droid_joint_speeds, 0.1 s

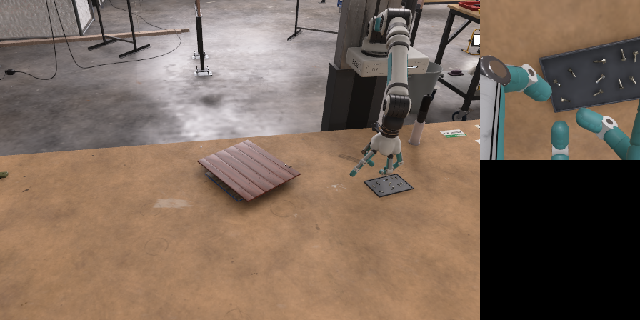R joints 20 65 55 -2 62 -54, 716 -253 76, -3 -2 -100, 82 57 -4, 34, tips 0 -27 133, 113 -36 129, 14 20 133, -14 20 133, -113 -36 129. Torso joints 672. Base. Camera 1743 -894 864, -82 11 -56, 14 99 0

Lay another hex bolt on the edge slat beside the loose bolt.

[0.00, 0.08, -0.09, 0.00, 0.01, 0.00, 0.81, 0.000, 0.030, -0.019, -0.008, 0.002, 0.010, -0.016, -0.018, -0.019, 0.017, -0.019, -0.019, 0.011, 0.000, 0.011, 0.000, 0.000, 0.000, 0.00]
